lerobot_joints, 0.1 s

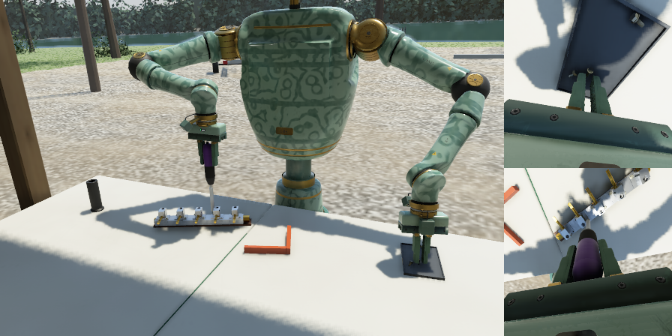R joints 80 48 -102 127 96 -94 110, 332 -183 216, 2 -1 -100, 1 -100 1, 33. L joints 28 68 -71 91 62 -49 -112, 346 451 24, 20 5 -98, -29 96 -1, 10. Torso joints 433. Base. Camera 1300 437 618, -84 -41 -35, -42 91 -4
{"right_j1.pos": 79.8, "right_j2.pos": 48.0, "right_j3.pos": -102.2, "right_j4.pos": 127.0, "right_j5.pos": 96.3, "right_j6.pos": -93.8, "right_j7.pos": 110.1, "right_grip.pos": 30, "left_j1.pos": 27.7, "left_j2.pos": 67.6, "left_j3.pos": -70.5, "left_j4.pos": 90.8, "left_j5.pos": 61.8, "left_j6.pos": -48.5, "left_j7.pos": -111.8, "left_grip.pos": 9, "t1.pos": 433.1, "forward.pos": 0.0, "left.pos": 0.0, "turn_left.pos": 0.0}

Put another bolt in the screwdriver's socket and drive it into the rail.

{"right_j1.pos": 79.8, "right_j2.pos": 47.9, "right_j3.pos": -102.2, "right_j4.pos": 127.0, "right_j5.pos": 96.3, "right_j6.pos": -93.8, "right_j7.pos": 110.3, "right_grip.pos": 0, "left_j1.pos": 27.5, "left_j2.pos": 66.9, "left_j3.pos": -70.7, "left_j4.pos": 89.7, "left_j5.pos": 61.6, "left_j6.pos": -47.9, "left_j7.pos": -112.3, "left_grip.pos": 9, "t1.pos": 433.2, "forward.pos": 0.0, "left.pos": 0.0, "turn_left.pos": 0.0}
